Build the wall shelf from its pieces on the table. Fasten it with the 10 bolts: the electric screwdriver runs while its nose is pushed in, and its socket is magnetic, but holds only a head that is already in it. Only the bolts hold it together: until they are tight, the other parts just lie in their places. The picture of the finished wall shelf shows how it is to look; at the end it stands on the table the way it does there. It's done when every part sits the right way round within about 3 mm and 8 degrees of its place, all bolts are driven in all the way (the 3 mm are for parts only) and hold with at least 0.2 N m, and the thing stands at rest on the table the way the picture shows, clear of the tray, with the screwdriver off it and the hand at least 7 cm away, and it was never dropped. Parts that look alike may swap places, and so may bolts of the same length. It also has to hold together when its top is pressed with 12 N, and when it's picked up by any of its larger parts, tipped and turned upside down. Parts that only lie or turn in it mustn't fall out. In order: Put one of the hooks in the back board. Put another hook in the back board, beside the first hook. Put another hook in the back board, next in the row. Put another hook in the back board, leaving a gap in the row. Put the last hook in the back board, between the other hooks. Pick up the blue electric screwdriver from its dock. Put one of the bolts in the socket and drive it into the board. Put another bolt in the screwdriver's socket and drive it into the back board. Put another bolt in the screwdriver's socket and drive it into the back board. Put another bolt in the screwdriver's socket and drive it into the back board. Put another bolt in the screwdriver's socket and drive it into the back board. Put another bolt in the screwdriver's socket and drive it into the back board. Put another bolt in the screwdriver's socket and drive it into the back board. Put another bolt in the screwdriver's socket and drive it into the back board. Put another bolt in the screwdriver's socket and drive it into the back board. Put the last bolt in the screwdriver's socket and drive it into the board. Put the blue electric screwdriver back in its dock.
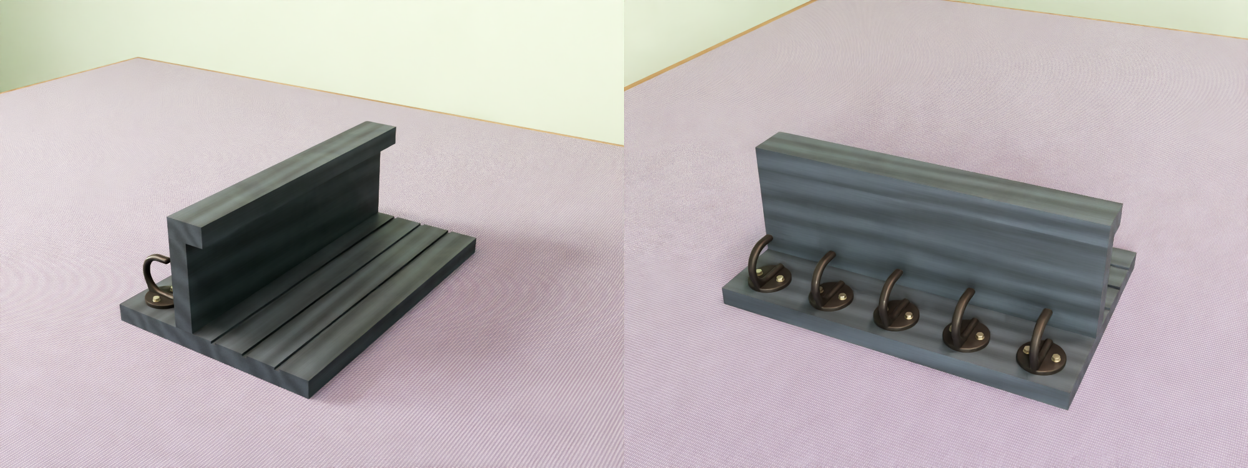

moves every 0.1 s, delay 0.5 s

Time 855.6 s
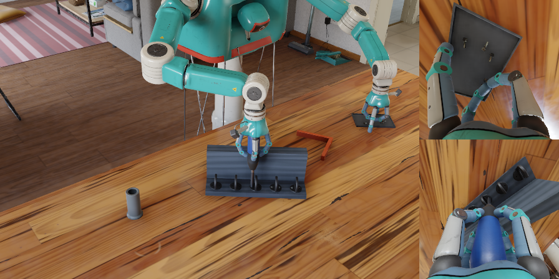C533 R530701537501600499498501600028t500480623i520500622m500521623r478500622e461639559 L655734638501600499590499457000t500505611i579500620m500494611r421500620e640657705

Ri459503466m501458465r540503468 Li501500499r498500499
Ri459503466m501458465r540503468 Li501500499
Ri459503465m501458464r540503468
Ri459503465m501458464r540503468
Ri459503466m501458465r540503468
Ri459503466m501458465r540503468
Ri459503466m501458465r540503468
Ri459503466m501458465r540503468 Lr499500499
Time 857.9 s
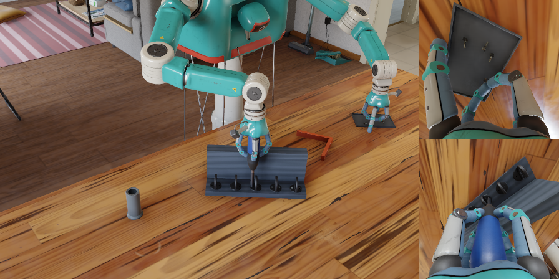C533 R530701537501600499498501600028t500480623i520500622m500521623r478500622e461639559 L655734638501600499590499457000t500505610i586500616m500494610r413500616e640657705

Ri459503465m501458465r540503468
Ri459503466m501458465r540503468
Ri459503466m501458465r540503468
Ri459503466m501458465r540503468
Ri459503466m501458465r540503468
Ri459503466m501458465r540503468
Ri459503465m501458465r540503468
Ri459503465m501458465r540503468
Ri459503466m501458465r540503468
Ri459503466m501458465r540503468
Ri459503466m501458465r540503468
Ri459503466m501458465r540503468
Ri459503465m501458465r540503468
Ri459503465m501458465r540503468
Ri459503466m501458465r540503468
Ri459503466m501458465r540503468
Ri459503466m501458465r540503468
Ri459503465m501458465r540503468
Ri459503465m501458465r540503468
Ri459503466m501458465r540503468
Ri459503466m501458465r540503468
Ri459503465m501458465r540503468
Ri459503465m501458465r540503468
Ri459503465m501458465r540503468
Ri459503466m501458465r540503468
Ri459503466m501458465r540503468
Ri459503465m501458465r540503468
Ri459503465m501458465r540503468
Ri459503465m501458465r540503468
Ri459503465m501458465r540503468
Ri459503465m501458465r540503468
Ri459503465m501458465r540503468
Ri459503465m501458465r540503468
Ri459503465m501458465r540503468
Ri459503465m501458465r540503468
Ri459503465m501458465r540503468
Ri459503465m501458465r540503468
Ri459503465m501458465r540503468
Ri459503465m501458465r540503468
Ri459503465m501458465r540503468
Ri459503465m501458465r540503468
Ri459503465m501458465r540503468
Ri459503465m501458465r540503468
Ri459503465m501458465r540503468
Ri459503465m501458465r540503468
Ri459503465m501458465r540503468
Ri459503465m501458465r540503468
Ri459503465m501458465r540503468
Ri459503465m501458465r540503468
Ri459503465m501458465r540503468
Ri459503465m501458465r540503468
Ri459503465m501458465r540503468
Ri459503465m501458465r540503468
Ri459503465m501458465r540503468
Ri459503465m501458465r540503468
Ri459503465m501458465r540503468
Ri459503465m501458465r540503468
Ri459503465m501458465r540503468
Ri459503465m501458465r540503468
Ri459503465m501458465r540503468
Ri459503465m501458465r540503468
Ri459503465m501458465r540503468
Ri459503465m501458465r540503468
Ri459503465m501458465r540503468
Ri459503465m501458465r540503468
Ri459503465m501458465r540503468
Ri459503465m501458465r540503468
Ri459503465m501458465r540503468
Ri459503465m501458465r540503468
Ri459503465m501458465r540503468
Ri459503465m501458465r540503468
Ri459503465m501458465r540503468
Ri459503465m501458465r540503468
Ri459503465m501458465r540503468
Ri459503465m501458465r540503468
Ri459503465m501458465r540503468
Ri459503465m501458465r540503468
Ri459503465m501458465r540503468
Ri459503465m501458465r540503468
Ri459503465m501458465r540503468
Ri459503465m501458465r540503468
Ri459503465m501458465r540503468
Ri459503465m501458465r540503468
Ri459503465m501458465r540503468
Ri459503465m501458465r540503468
Ri459503465m501458465r540503468
R499499501i459503465m501458465r540503468 L499497500
R499495501i459503465m501458465r540503468 L499489501500501500500
R499489500i459503465m501458465r540503468 L497480500499503501500
R499482499i459503465m501458465r540503468 L488478496496513502500
R499473498i459503465m501458465r540503468 L476480492493525502500
R498469499i459503465m501458465r540503468 L467484488490534502500
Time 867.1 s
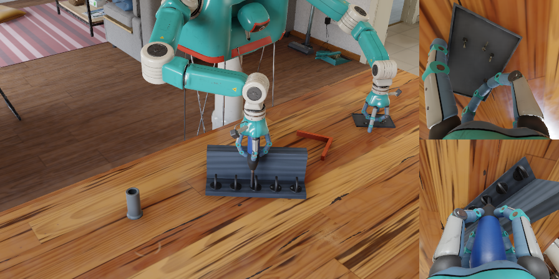C533 R530701537501600499498501600028t500480623i520500622m500521623r478500622e461639559 L655734638501600499590499457000t500505610i586500616m500494611r413500616e640657705

R498466499i459503465m501458465r540503468 L463487485488539501500
R498463499i459503465m501458465r540503468 L461488485487540500500
R498459500i459503465m501458465r540503468 L461488485486540499500
R499458501501500499500i459503465m501458465r540503468 L460488485485540497500
R501460502503500499500i459503465m501458465r540503468 L459488484484540495500
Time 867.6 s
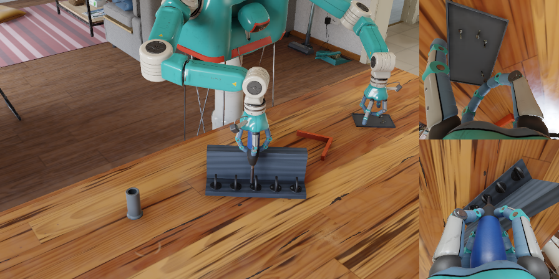C533 R530695537501600499498501600028t500480623i520500622m500521623r478500622e461636559 L650726636498600493580498440000t500505610i586500616m500494611r413500616e643654709

R506472509508501496500i459503465m501458465r540503468 L460489483484539493500
R512484516514501493500i459503465m501458465r540503468 L462489482483538492500
R515495520518501491500i459503465m501458465r540503468 L464489482482538490500
R517500521521502490500i459503465m501458465r540503468 L465489483481537489500
R518503523523502489500t500532477i459503465m501458465r540503468 L464489483480536488500
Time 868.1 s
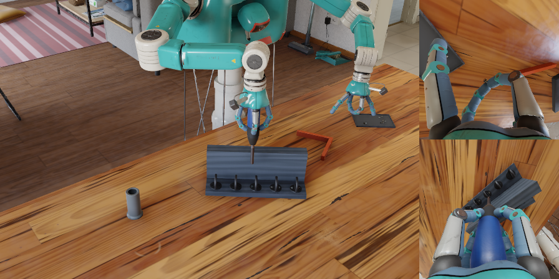C533 R529676536501600500498500600028t500480623i520500622m500521623r478500622e459628558 L628720627487596474516476404000t500505610i586500616m500494610r413500616e644654711

R519504525523501489500i459503465m501458465r540503468 L462489482479535486500
R519505525523501489500i459503465m501458465r540503468 L460489483479534484500
R518506523522502490500i459503465m501458465r540503468 L459489484478533483500
R517506522520501491500i459503465m501458465r540503468 L459490485477532482500
R516505522517501492500i459503465m501458465r540503468e507518505 L460489485477530481500
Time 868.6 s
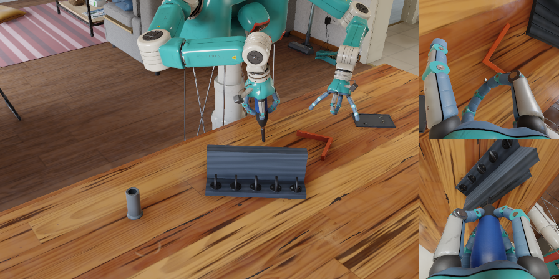C533 R536669545514595527499473596028t500480623i520500622m500521623r478500622e462630557 L607714617477587457445452431000t500505610i586500616m500494610r413500616e642655707

R513505521511501495500i459503465m501458465r540503468 L463488486478527481500
R510505518505500498500i459503465m501458465r540503468 L466488487480523482500
R508505517502500499500i459503466m501458465r540503468 L474490490484517486500
R507504515501500499500i459503466m501458465r540503468 L483494494489512490500
R506503513i459503465m501458464r540503468 L491497498494506495500
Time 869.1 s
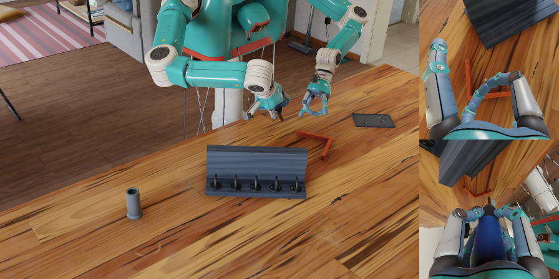C533 R547673558532571562492436577028t500480623i520500622m500521623r478500622e467642560 L585709607469574441408462501000t500505610i586500616m500494610r413500616e639656699

R504502510i459503465m501458464r540503468
R502501508i459503465m501458465r540503468
R502500505i459503465m501458465r540503468
R501501504i459503465m501458465r540503468
R501500503i459503466m501458465r540503468
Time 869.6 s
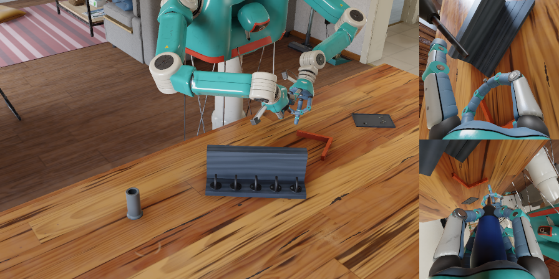C533 R553677568536562570488428569028t500480623i520500622m500521623r478500622e469648562 L570705600464563431411497545000t500505610i586500616m500494610r413500616e634656692

R500499502i459503466m501458465r540503468
Ri459503465m501458464r540503468
Ri459503465m501458464r540503468
R499497501i459503465m501458465r540503468
Ri459503465m501458465r540503468
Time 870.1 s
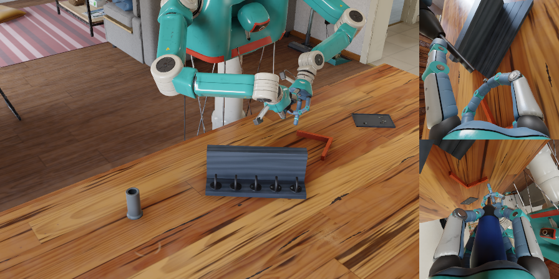C533 R555679571536562570488429569028t500480623i520500622m500521623r478500622e469650562 L569705600463562431411499546000t500505610i586500616m500494610r413500616e634657692

Ri459503465m501458465r540503468
Ri459503466m501458465r540503468
Ri459503466m501458465r540503468
Ri459503466m501458465r540503468
Ri459503465m501458465r540503468
Ri459503465m501458465r540503468
Ri459503465m501458465r540503468
Ri459503466m501458465r540503468
Ri459503466m501458465r540503468
Ri459503465m501458465r540503468
Ri459503465m501458465r540503468
Ri459503465m501458465r540503468
Ri459503465m501458465r540503468
Ri459503465m501458465r540503468
Ri459503465m501458465r540503468
Ri459503465m501458465r540503468
Ri459503465m501458465r540503468
Ri459503465m501458465r540503468
Ri459503465m501458465r540503468
Ri459503465m501458465r540503468
Ri459503465m501458465r540503468
Ri459503465m501458465r540503468
Ri459503465m501458465r540503468
Ri459503465m501458465r540503468
Ri459503465m501458465r540503468
Ri459503465m501458465r540503468
Ri459503465m501458465r540503468
Ri459503465m501458465r540503468
Ri459503465m501458465r540503468
Ri459503465m501458465r540503468
Ri459503465m501458465r540503468
Ri459503465m501458465r540503468
Ri459503465m501458465r540503468
Ri459503465m501458465r540503468
Ri459503465m501458465r540503468
Ri459503465m501458465r540503468
Ri459503465m501458465r540503468
R499498501i459503465m501458465r540503468
R498498504i459503465m501458465r540503468
R498499506i459503465m501458465r540503468
R499501506i459503465m501458465r540503468
R500501505i459503465m501458465r540503468
R501501504i459503465m501458465r540503468
R501500504i459503465m501458465r540503468
